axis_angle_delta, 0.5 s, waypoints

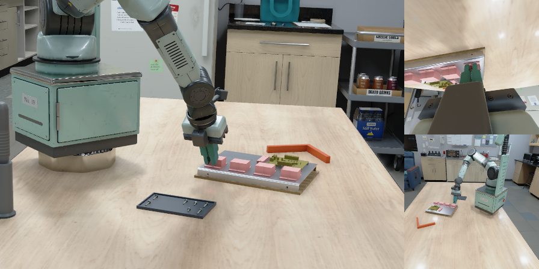R 300 189 55, -22 46 -86, -90 -44 -1, 6. Camera 1439 -890 502, -71 66 -24, 67 74 4

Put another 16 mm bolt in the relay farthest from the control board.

position: 0.0 0.0 -0.4; rotation: -0.77 0.27 -0.58 0.1; gripper: 0.0
